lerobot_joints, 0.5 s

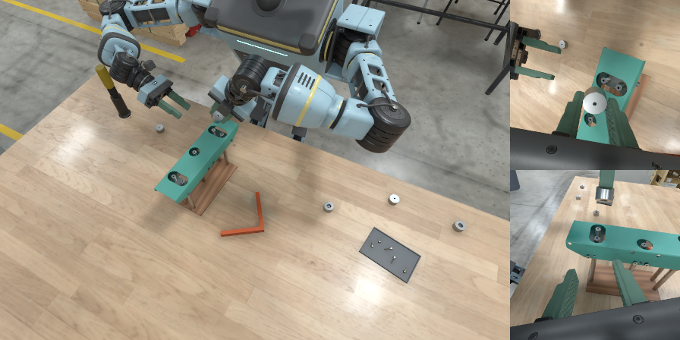R joints 98 72 -70 124 -46 47 -78, 417 -155 205, 1 90 -44, 95 14 29, 46. L joints 127 31 -77 114 105 -70 85, 423 -8 261, -1 -53 -85, 0 85 -53, 30. Torso joints 356. Base. Camera 904 369 901, -47 -27 -84, -46 89 -2
{"right_j1.pos": 97.9, "right_j2.pos": 72.0, "right_j3.pos": -69.9, "right_j4.pos": 124.0, "right_j5.pos": -46.4, "right_j6.pos": 47.2, "right_j7.pos": -77.9, "right_grip.pos": 42, "left_j1.pos": 127.0, "left_j2.pos": 30.8, "left_j3.pos": -77.4, "left_j4.pos": 114.1, "left_j5.pos": 105.1, "left_j6.pos": -70.4, "left_j7.pos": 84.9, "left_grip.pos": 27, "t1.pos": 356.3, "forward.pos": 0.0, "left.pos": 0.0, "turn_left.pos": 0.0}

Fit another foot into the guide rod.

{"right_j1.pos": 103.4, "right_j2.pos": 75.0, "right_j3.pos": -74.1, "right_j4.pos": 124.7, "right_j5.pos": -63.6, "right_j6.pos": 60.9, "right_j7.pos": -62.4, "right_grip.pos": 41, "left_j1.pos": 133.5, "left_j2.pos": 18.2, "left_j3.pos": -85.4, "left_j4.pos": 106.0, "left_j5.pos": 105.2, "left_j6.pos": -85.2, "left_j7.pos": 88.9, "left_grip.pos": 14, "t1.pos": 362.1, "forward.pos": -0.2, "left.pos": -0.3, "turn_left.pos": 0.0}
